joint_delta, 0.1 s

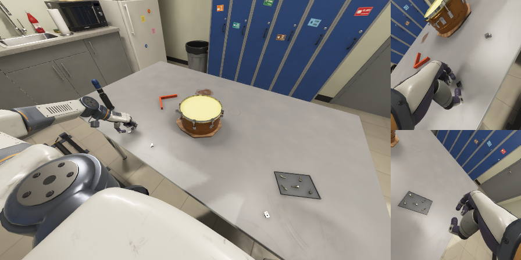R joints 93 83 -71 122 85 -75 25, 471 -338 264, 1 -1 -100, 97 26 1, 11, tips 17 29 107, 17 66 108, 7 43 74, -10 40 66, -21 39 60. L joints 86 107 -112 85 135 -47 -77, 331 620 11, 0 0 -100, -86 50 0, 14, tips 18 -26 107, 18 -68 108, 6 -43 74, -10 -40 66, -22 -39 60. Torso joints 606. Base. Head 32 48. Camera 117 42 556, 57 36 -74, 54 -84 0

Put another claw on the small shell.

R500500500500500500500501t500500500i500500500m500500500r500500500l500500500 L500499498499501501499501t499500499i500500500m500500500r500500500l500500500 B500500500
